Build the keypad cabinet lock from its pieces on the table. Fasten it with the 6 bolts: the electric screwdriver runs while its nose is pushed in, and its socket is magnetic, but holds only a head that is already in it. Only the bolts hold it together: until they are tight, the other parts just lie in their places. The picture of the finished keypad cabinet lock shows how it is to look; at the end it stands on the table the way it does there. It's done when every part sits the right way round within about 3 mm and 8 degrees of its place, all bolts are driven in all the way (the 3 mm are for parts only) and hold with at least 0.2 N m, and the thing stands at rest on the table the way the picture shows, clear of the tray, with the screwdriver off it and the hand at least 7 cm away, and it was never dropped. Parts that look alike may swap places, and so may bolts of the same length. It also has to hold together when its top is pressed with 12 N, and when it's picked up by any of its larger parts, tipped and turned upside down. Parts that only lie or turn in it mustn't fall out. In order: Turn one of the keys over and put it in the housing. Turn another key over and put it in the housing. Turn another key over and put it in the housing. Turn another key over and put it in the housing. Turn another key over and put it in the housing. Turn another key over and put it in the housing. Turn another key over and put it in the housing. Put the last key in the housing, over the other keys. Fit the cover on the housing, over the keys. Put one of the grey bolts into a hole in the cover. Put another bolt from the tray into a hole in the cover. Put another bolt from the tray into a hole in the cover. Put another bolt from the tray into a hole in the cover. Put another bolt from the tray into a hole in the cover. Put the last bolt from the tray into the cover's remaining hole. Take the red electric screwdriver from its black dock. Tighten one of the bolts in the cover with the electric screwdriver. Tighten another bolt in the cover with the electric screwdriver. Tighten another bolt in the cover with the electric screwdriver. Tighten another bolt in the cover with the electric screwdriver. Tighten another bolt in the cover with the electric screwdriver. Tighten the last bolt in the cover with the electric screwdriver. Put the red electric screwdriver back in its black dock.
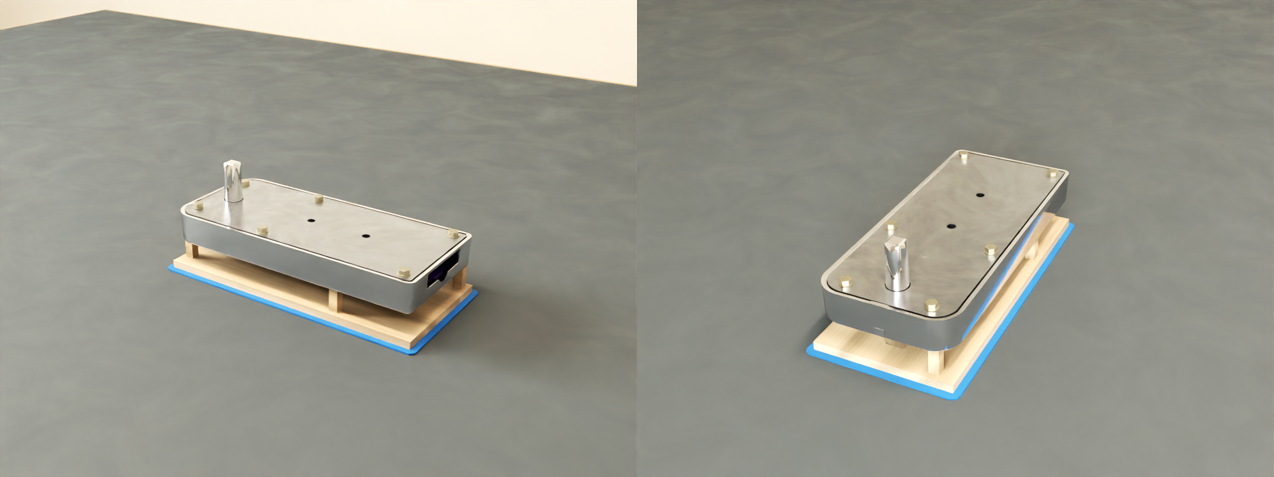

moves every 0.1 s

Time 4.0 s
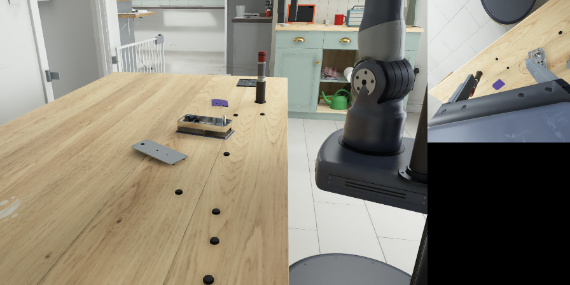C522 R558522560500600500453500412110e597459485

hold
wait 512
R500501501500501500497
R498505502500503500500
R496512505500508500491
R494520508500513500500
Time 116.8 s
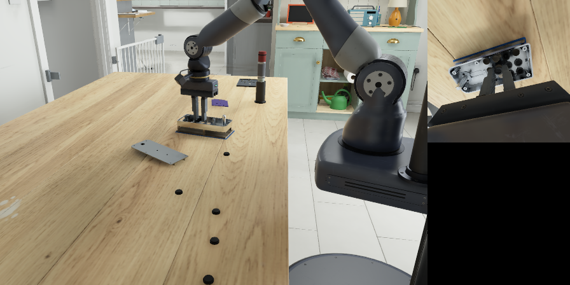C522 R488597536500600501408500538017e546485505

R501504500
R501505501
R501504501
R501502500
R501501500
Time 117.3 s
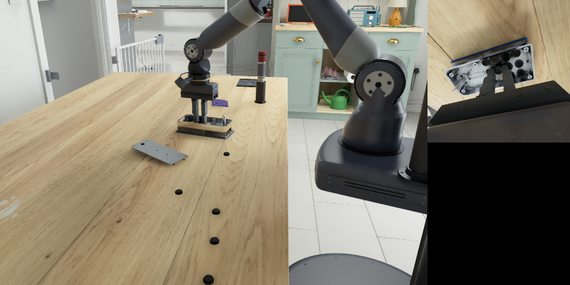C522 R488599536500600501408500538017e545486506

R501501500
hold
R501500500
hold
R501500500
R500500500
hold
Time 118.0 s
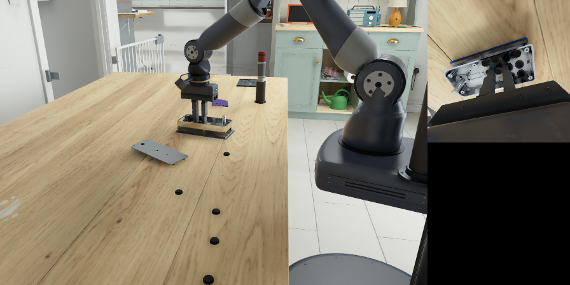C522 R488600536500600501408500538017e545486506

hold
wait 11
R501499500500500501505
hold
hold
hold
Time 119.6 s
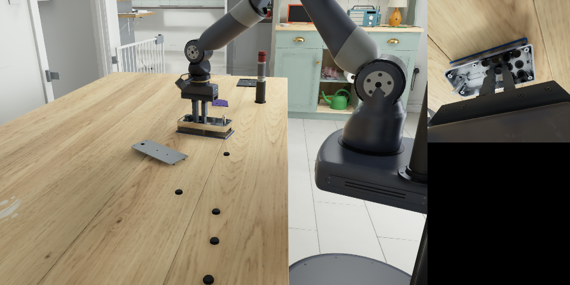C522 R488600536500600501408499538020e545486506

hold
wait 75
R501497500
R501494500
R501490500
R502487498500500500504
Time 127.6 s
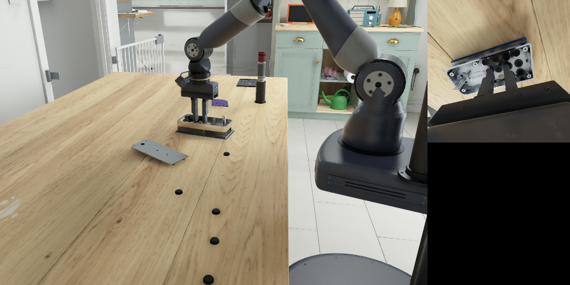C522 R488598536500600501408499538022e546485506

R504485492
R506485485
R510489476
R513493468500500500504
R516496461
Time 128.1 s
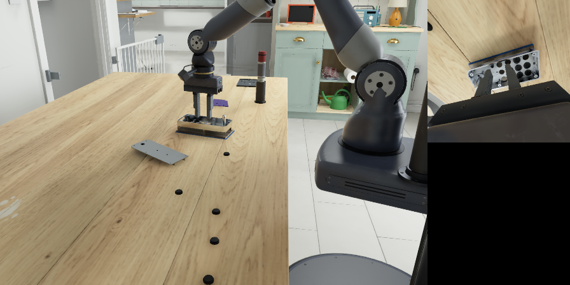C522 R491592526500600501408499538030e551478499

R518499458500500500504
R518500457
R518500457499499500503
R519500456
R518502457
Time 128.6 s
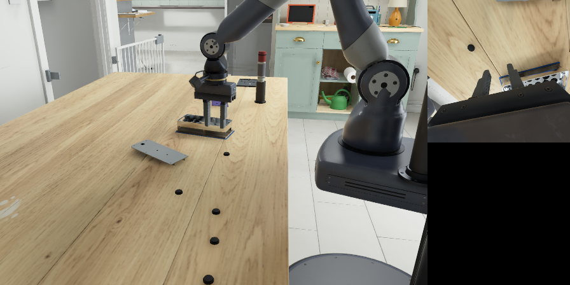C522 R501592503499600501407499537037e558471488

R516505461
R513509467499500499503
R509512476
R506512485500499500500
R504509493
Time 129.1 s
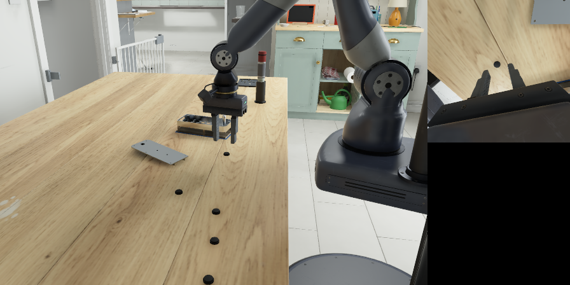C522 R507597488500600501407500537040e558471481

R502506497
hold
hold
R501499501
hold
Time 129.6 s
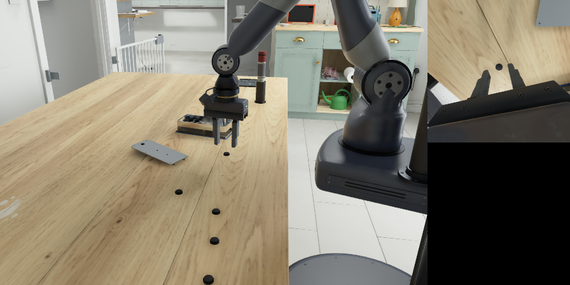C522 R507598487500600501407500537040e557471481

hold
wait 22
R501501500500500500497
R501505500
R501509500499500500497
R501510499
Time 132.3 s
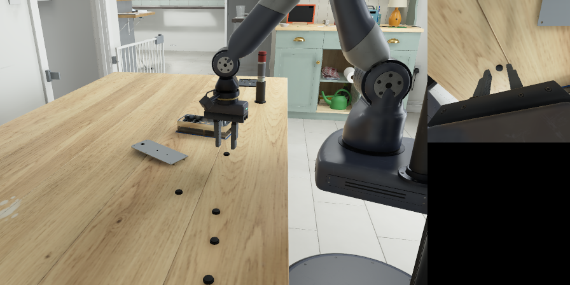C522 R507600487500600500407500537034e555472481

R501509499500500500497
R501508499
R501507500500500500497
R501505500
R501503500
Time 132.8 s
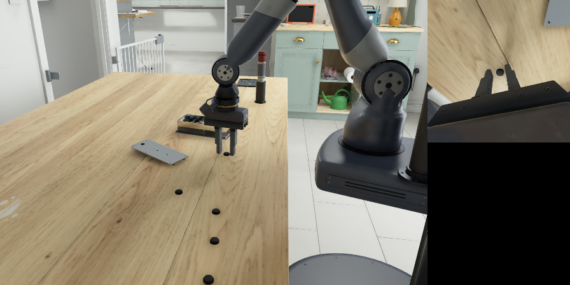C522 R507605486500600500407500537028e552474481

R501502500
R501502500
hold
R500501501500500501503
hold
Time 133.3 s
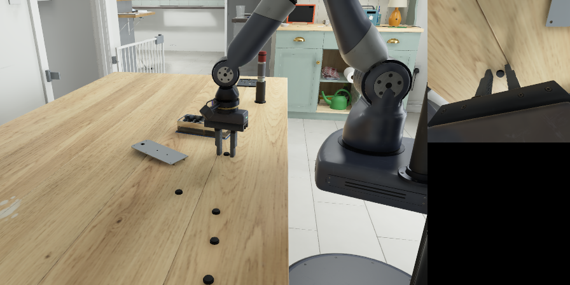C522 R507606486500600500407500537028e551475481

hold
R501500500500500500497
hold
hold
R501500500500500500497
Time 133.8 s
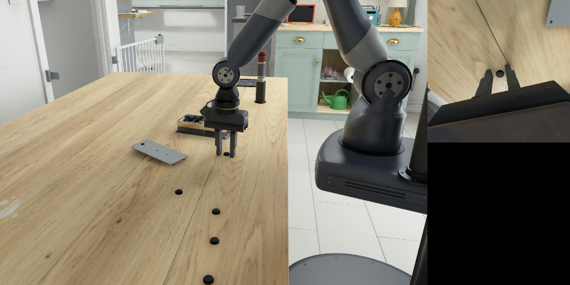C522 R507606486500600500407500537028e551475481

hold
R501500500500500500497
hold
R500500501500500500497
hold
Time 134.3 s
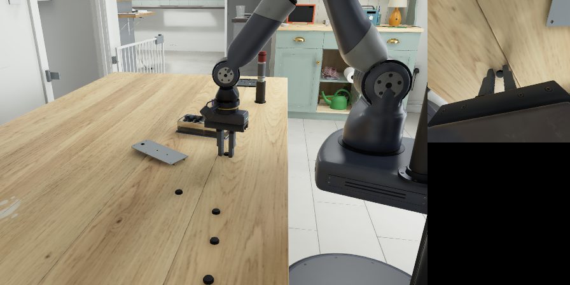C522 R507606486500600500407500537019e551475481

R501500500500500500497
R501500500
R501500500500500500497
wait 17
R501499501
R501497501499500500500
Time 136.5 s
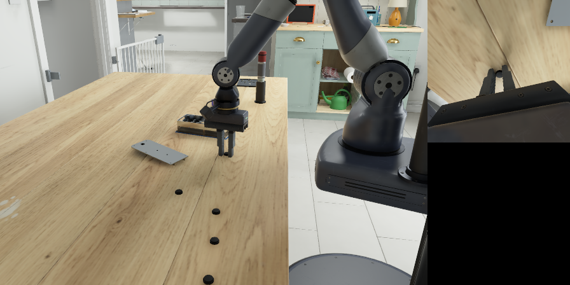C522 R508606486500600500407500537017e551475481

R502493503498500501500
R503488507495500503500
R506485511491500504500
R508483516487500505500
R510484520484500506500
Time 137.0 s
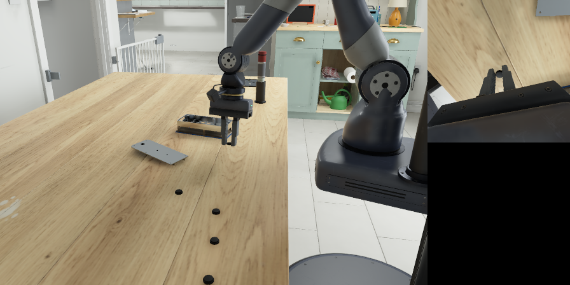C522 R510599492494599484407500537017e558471487

R512488523483500507500
R514492525483500507500
R514496527483499507500
R514498528482499507500
R514498527482500507500
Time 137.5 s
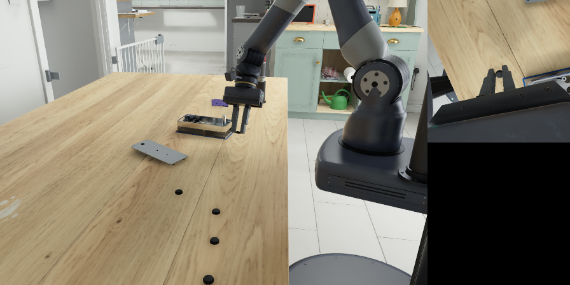C522 R517596506482586453407500536017e563473504

R514498527483500507500
R514498528483499507500
R514499528483499507500
R514502526483500507500
R513505525483500506500
